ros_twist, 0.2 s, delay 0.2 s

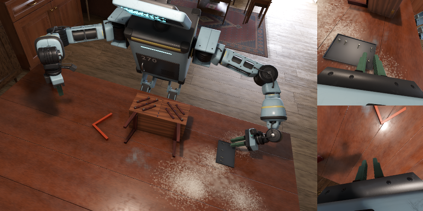R 524 -365 237, 0 -1 -100, 67 74 -1, 18. L 356 533 37, 5 -76 -64, -100 -7 0, 20. Base. Camera 1159 258 1019, -67 -14 -73, -30 95 9

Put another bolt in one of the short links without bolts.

right_twist: {linear: {x: 0.000, y: 0.000, z: 0.000}, angular: {x: 0.00, y: 0.00, z: 0.00}}
right_gripper: {position: 0.018}
left_twist: {linear: {x: 0.000, y: 0.000, z: 0.000}, angular: {x: 0.00, y: 0.00, z: 0.00}}
left_gripper: {position: 0.020}
cmd_vel: {linear: {x: 0.000, y: 0.000}, angular: {z: 0.00}}
